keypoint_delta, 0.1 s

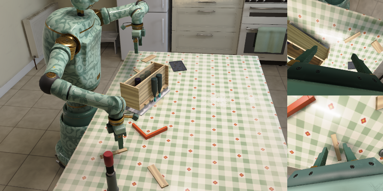R -148 904 1026, 0 100 0, 38 0 -92, 49. L -59 716 1672, 0 100 0, 18 0 98, 110. Base. Camera 1723, -2 54 84, 100 4 0

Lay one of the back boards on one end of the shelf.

R501504500503500492496500509 L500500500500500500500499500
